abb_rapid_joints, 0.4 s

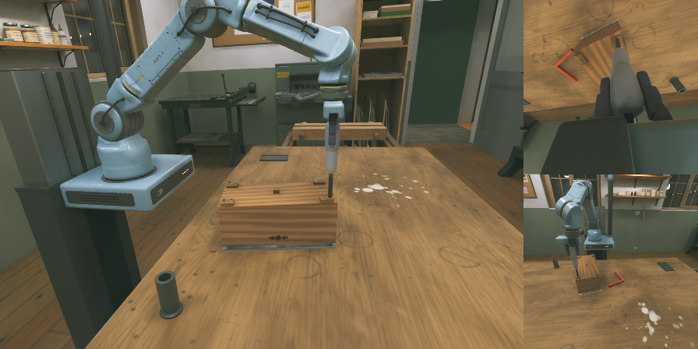R joints 3 46 -3 69 -19 77 -28, 687 -50 304, 0 -1 -100, 0 -100 1, 34. Torso joints 592. Base. Camera 664 -782 479, -20 91 -35, 98 20 -5
MoveAbsJ [2.8,46.0,-3.2,68.8,-19.5,76.9,-27.7], vmax, fine, tool0;
g_MoveTo 33.8;
Set_torso [591.6];
Set_base [0.0,0.0,0.0];

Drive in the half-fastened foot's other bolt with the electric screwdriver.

MoveAbsJ [2.9,46.2,-3.1,69.2,-19.1,76.3,-27.6], vmax, fine, tool0;
g_MoveTo 0.0;
